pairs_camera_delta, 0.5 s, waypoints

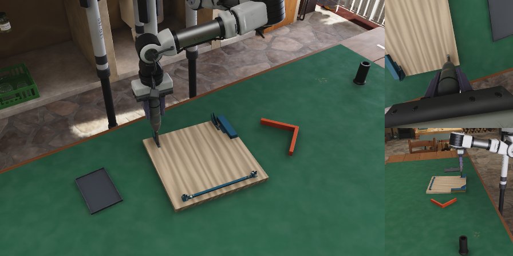R -115 -47 1164, 0 74 67, -92 26 -29, 35. Base. Camera 896, 0 -74 -67

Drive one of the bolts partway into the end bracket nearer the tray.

position x=+0 y=+2 z=+2 rotation rx=+0.0 ry=+0.0 rz=+0.1 grip=-35 | base forward=+0 left=+0 turn_left=+0.0
